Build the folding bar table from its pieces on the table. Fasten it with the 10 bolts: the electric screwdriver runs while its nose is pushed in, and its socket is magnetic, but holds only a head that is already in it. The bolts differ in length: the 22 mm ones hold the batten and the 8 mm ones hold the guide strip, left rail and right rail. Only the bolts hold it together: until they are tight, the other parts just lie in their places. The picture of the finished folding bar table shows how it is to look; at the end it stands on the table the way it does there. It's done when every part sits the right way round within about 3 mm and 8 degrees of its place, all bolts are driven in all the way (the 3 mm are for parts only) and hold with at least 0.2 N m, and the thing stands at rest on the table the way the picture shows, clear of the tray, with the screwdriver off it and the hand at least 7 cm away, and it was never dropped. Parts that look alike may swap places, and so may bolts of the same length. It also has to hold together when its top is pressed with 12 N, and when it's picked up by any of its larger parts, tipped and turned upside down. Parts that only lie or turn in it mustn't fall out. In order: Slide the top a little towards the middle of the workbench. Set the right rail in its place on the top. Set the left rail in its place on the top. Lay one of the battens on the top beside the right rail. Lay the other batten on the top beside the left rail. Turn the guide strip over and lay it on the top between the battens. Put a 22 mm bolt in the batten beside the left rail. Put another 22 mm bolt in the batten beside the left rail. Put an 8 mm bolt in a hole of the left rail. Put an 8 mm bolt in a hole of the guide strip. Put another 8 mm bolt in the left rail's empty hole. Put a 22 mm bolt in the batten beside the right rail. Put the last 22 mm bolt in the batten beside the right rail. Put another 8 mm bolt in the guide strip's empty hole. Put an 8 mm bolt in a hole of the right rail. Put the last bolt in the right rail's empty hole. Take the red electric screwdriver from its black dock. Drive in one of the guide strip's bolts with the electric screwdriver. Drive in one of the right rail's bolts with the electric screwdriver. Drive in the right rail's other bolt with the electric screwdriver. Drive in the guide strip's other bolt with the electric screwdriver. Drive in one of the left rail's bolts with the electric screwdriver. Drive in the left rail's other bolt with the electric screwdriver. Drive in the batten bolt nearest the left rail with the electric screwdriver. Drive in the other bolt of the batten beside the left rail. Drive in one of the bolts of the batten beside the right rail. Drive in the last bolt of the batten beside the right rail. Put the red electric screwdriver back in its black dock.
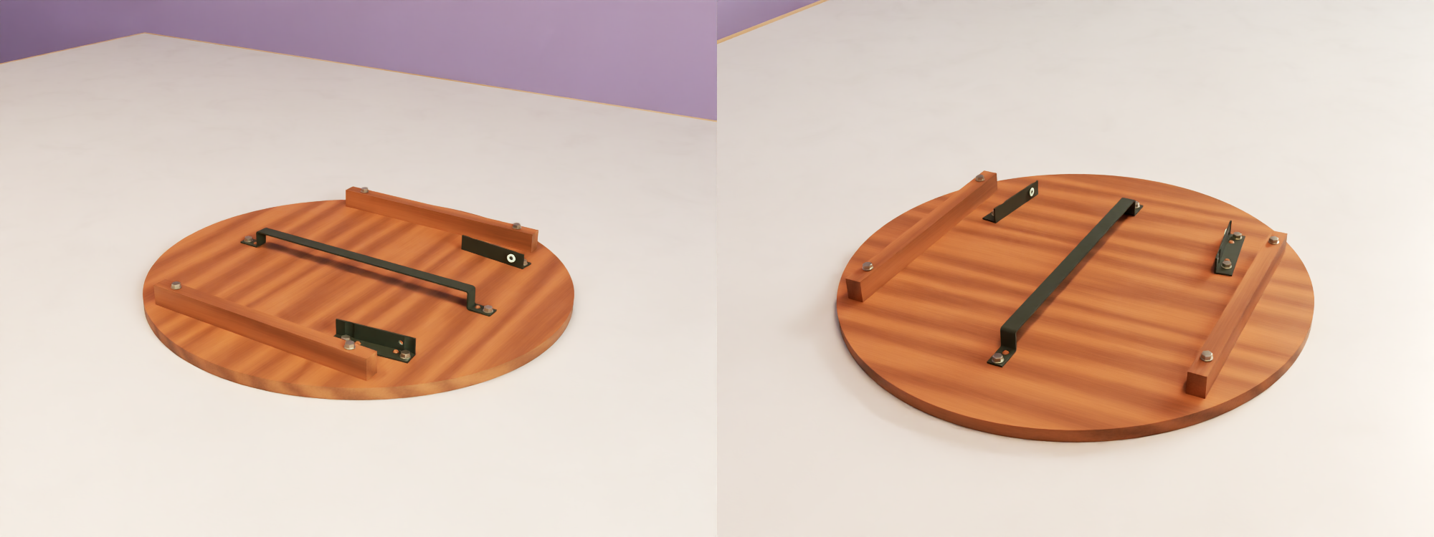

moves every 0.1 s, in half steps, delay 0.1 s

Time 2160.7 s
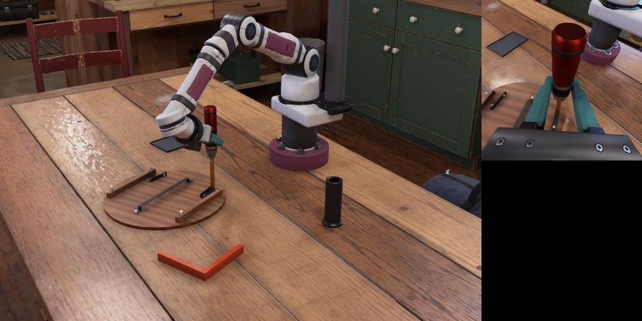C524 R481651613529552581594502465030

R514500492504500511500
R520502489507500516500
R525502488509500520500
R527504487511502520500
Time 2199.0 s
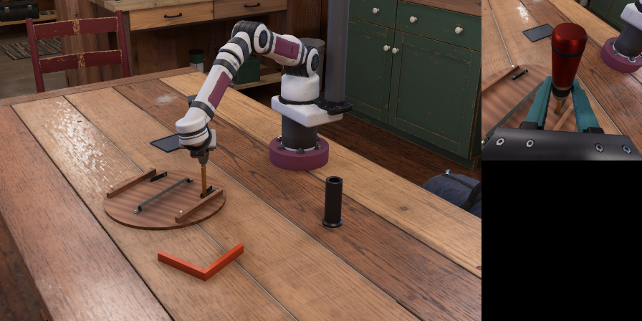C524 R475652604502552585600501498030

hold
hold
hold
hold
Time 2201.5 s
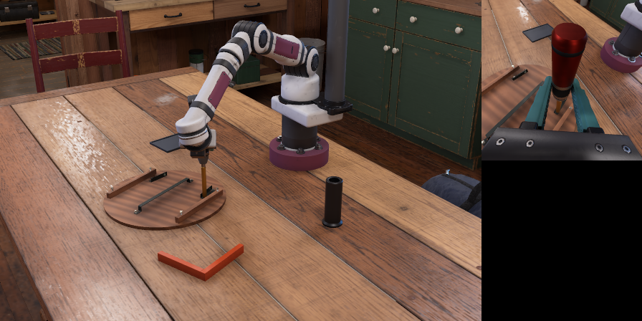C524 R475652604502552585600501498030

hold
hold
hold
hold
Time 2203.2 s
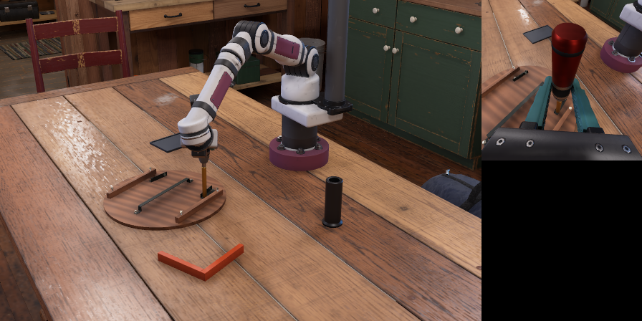C524 R476651604500551586600503498030

R526502491506500521500
R528502489506500523500
R530504489506502523500
R530506489506502523500
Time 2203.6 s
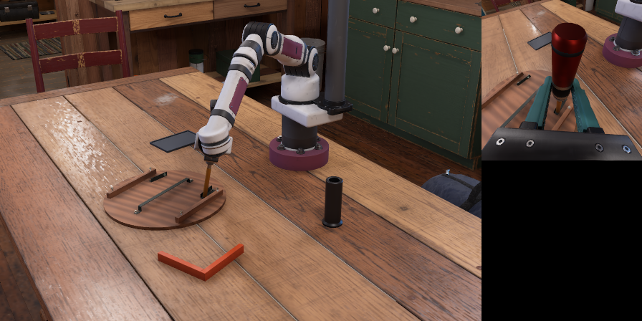C524 R481652602491546588598521500030

R530506489506502523500
R524506490505500519500
R519506493505500515500
R515502497504502511500
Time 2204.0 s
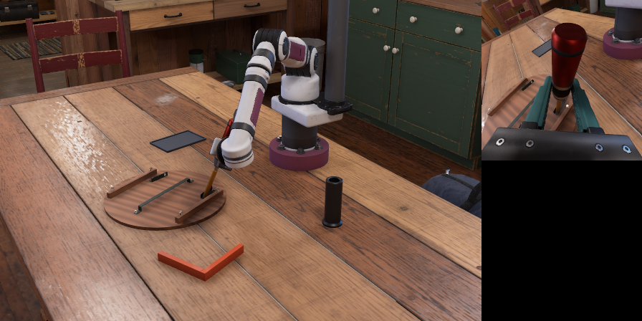C524 R488653600483538591592538501030

R511496498501502506500
R504478499
R494464499500498498500
R470466497501490492500
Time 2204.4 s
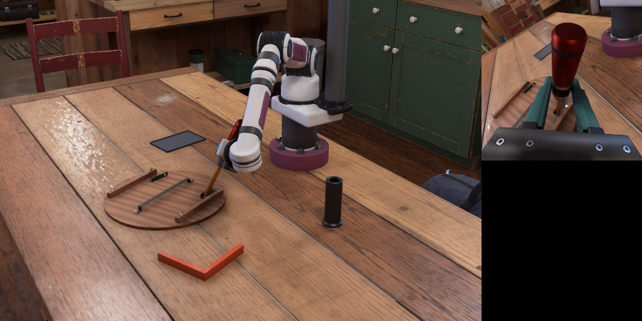C524 R490652599482536591590543501030

R446474494502480488500
R429480489503474484500
R422486484501470482500
R418492483501470482500
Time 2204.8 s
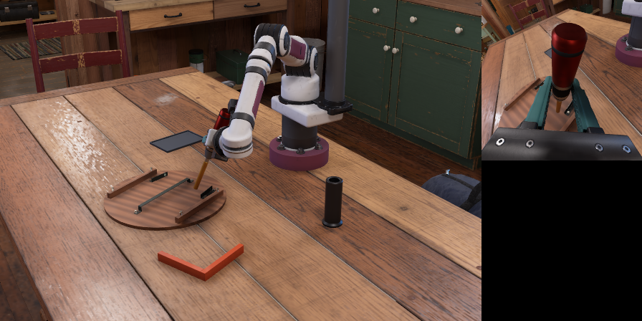C524 R479646598474538589593535513030

R414494482501468482500
R412494480502468480500
R414494478499468482500
R415496474499468482500
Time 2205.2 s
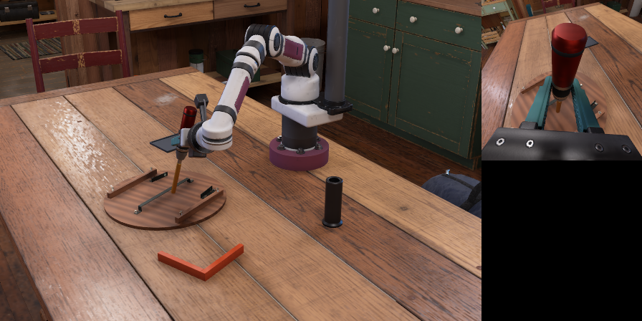C524 R461644594461542582592520534030

R414498472501468482500
R414498470501468482500
R420496471499470482500
R433498476499474486500
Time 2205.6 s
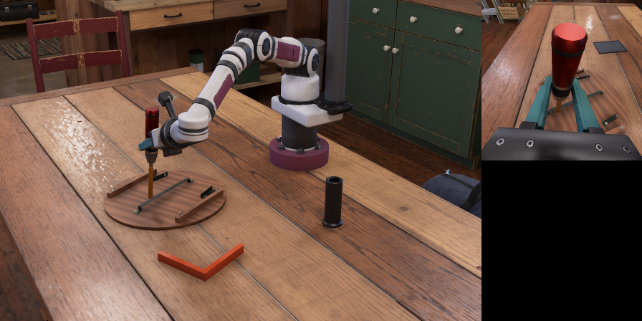C524 R442644588450548572584507554030

R453498481499480492500
R475498489
R493500495
hold
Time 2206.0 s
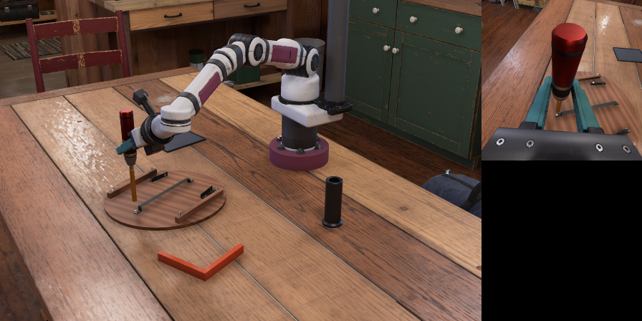C524 R431643585445553565577501564030

hold
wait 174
R500500500
R502510498500502500500
R506522499500506500500
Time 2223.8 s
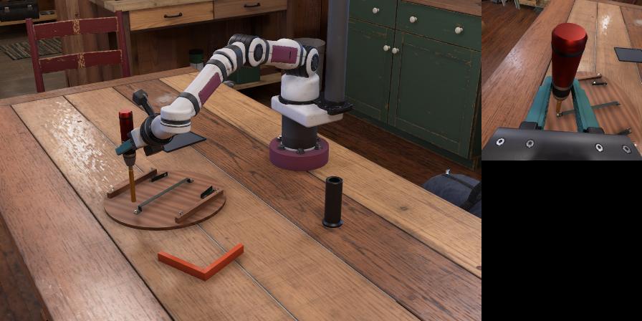C524 R431644585445553564576501565030

R506524499500506500500
R504520499500504500500
R500510498
hold
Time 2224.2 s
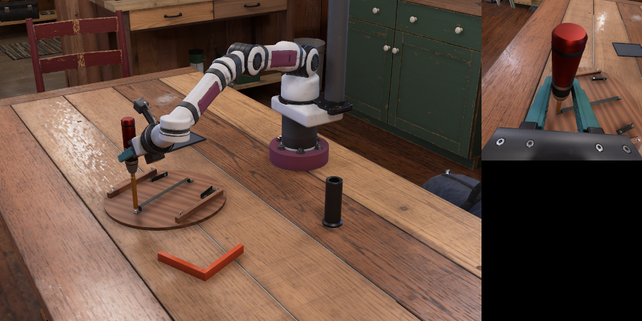C524 R432649584447553567579501562030

hold
hold
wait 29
R500500498500498500500
R498500498
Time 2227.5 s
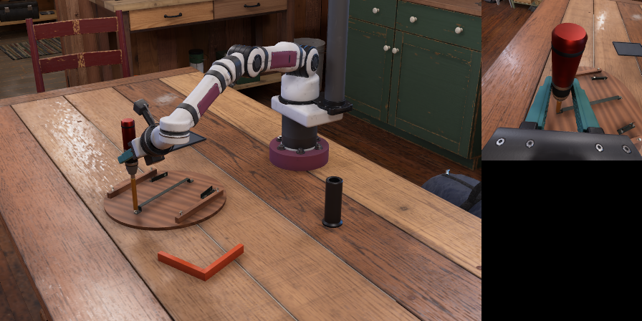C524 R432649584447553566579501562030

R498498500500498500500
R500498500
hold
hold
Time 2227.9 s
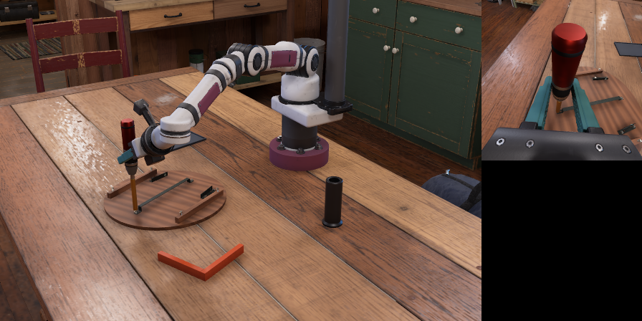C524 R432649584446553566578501563030

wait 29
R500498500
R500498502
hold
hold
hold
R500498500
hold
hold
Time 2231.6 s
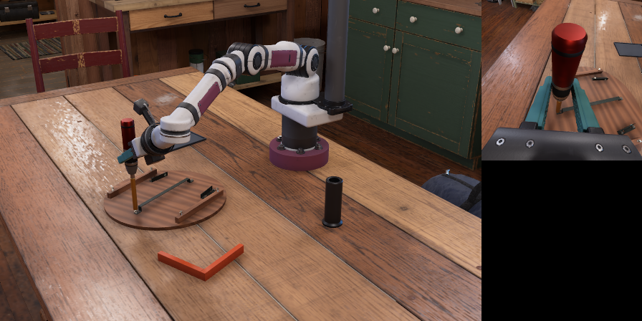C524 R432649584446553566578501563030

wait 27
R500500500
R500504500
R500506498
hold
R500502500
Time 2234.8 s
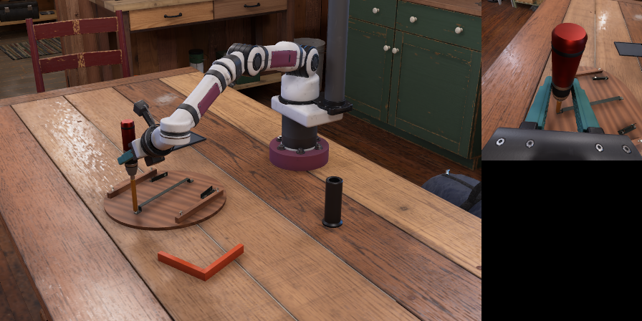C524 R432650584447553566578501563030

R500502500
R500502500
hold
R500500500
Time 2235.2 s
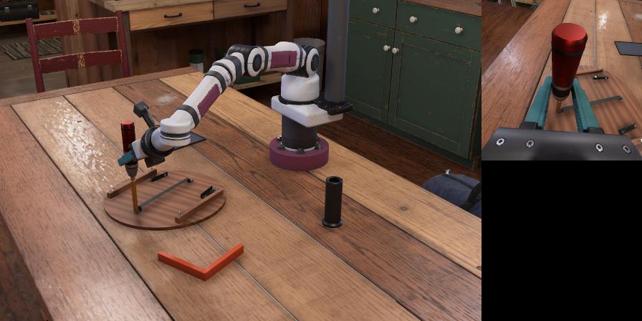C524 R432650584447553566578501563030

hold
R502498498
hold
hold
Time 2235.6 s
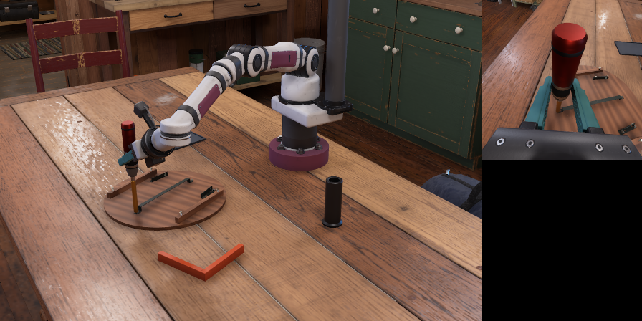C524 R432650584446553566578501563030

hold
hold
R502500500
R500502500
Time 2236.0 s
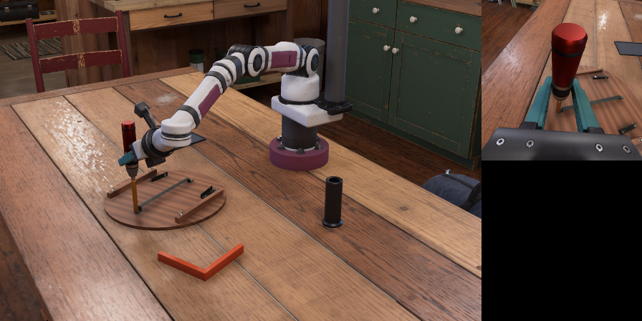C524 R432650584446553566578501563030

hold
R500506500
hold
R500508498
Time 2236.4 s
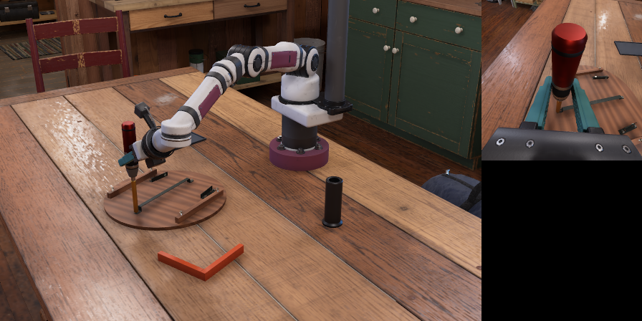C524 R432651584446553566578501563030

R500508498
R500508500
hold
hold
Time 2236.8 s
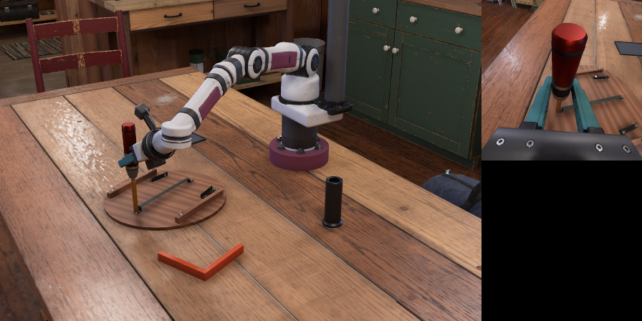C524 R432651584446552566578501563030

hold
hold
hold
hold
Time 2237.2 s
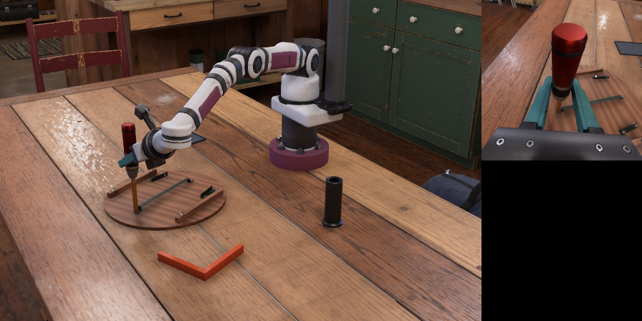C524 R432651584446552566578501563030

R500506500
hold
hold
hold
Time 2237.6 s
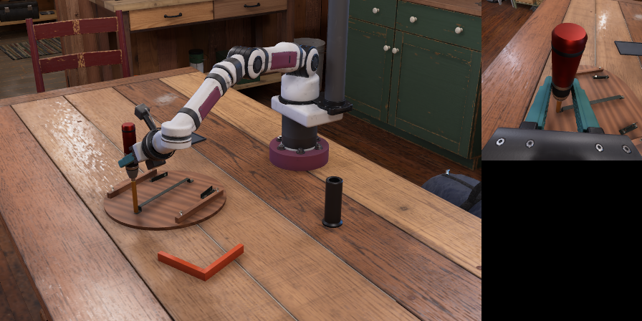C524 R432651584446552566578501563030

hold
hold
hold
hold
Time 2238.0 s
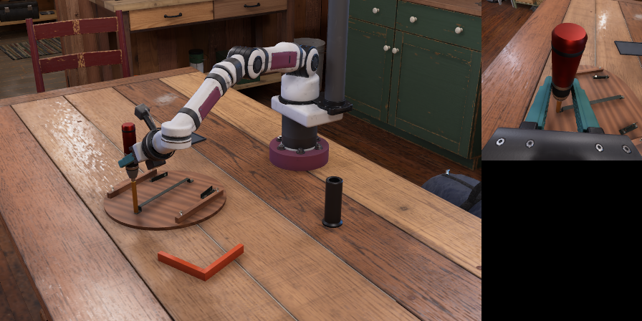C524 R432651584446552566578501563030

hold
hold
hold
hold
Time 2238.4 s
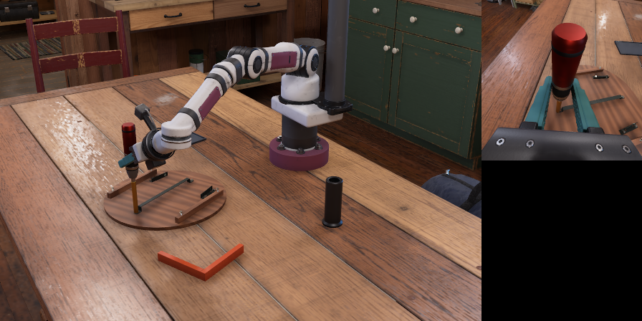C524 R432651584446552566578501563030

hold
hold
hold
hold
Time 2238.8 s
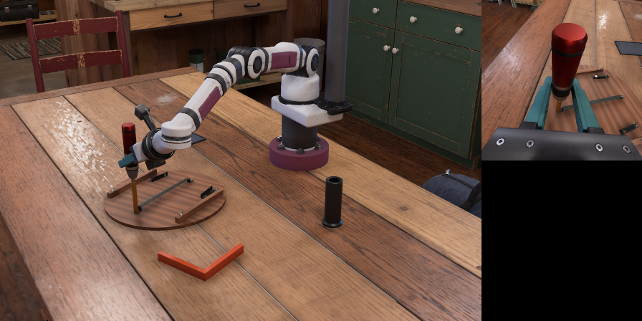C524 R432651584446552566578501563030

hold
hold
hold
hold
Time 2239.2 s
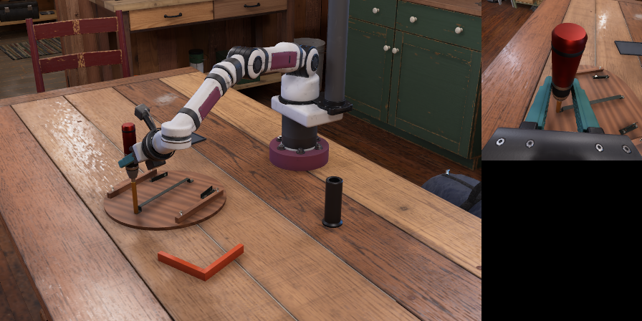C524 R432651584446553566578501563030

hold
hold
hold
hold
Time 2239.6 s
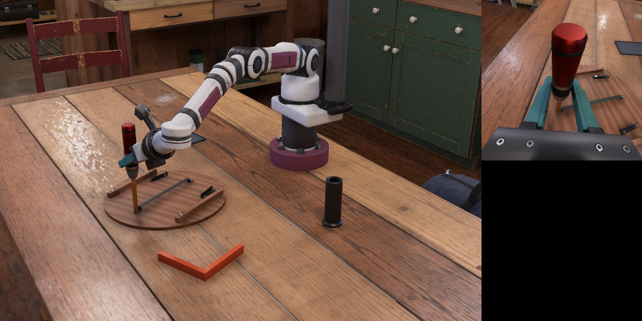C524 R432651584446553566578501563030

hold
hold
hold
hold
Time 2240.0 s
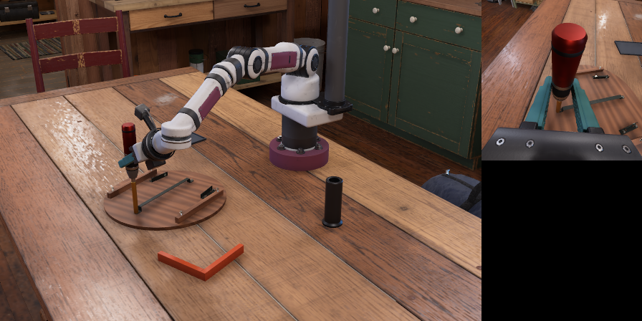C524 R432651584446553566578501563030

hold
hold
hold
hold
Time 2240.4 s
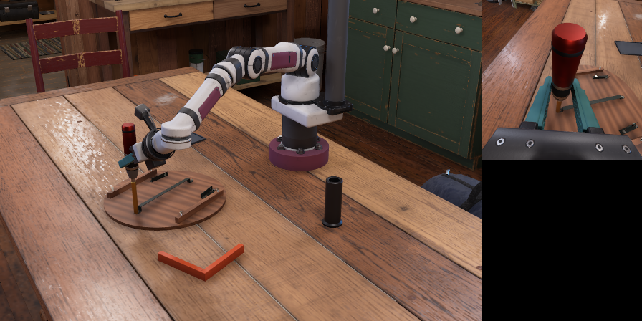C524 R432651584446553566578501563030

hold
hold
hold
hold
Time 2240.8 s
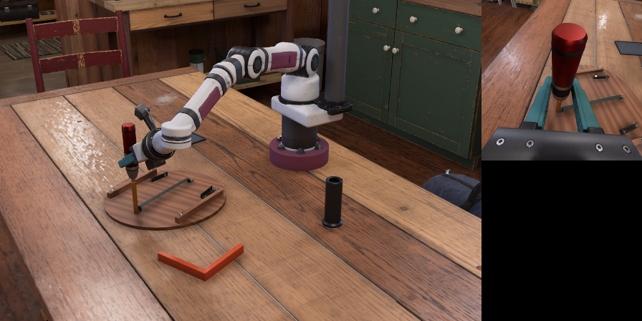C524 R432651584446553566578501563030

hold
hold
hold
R500506500
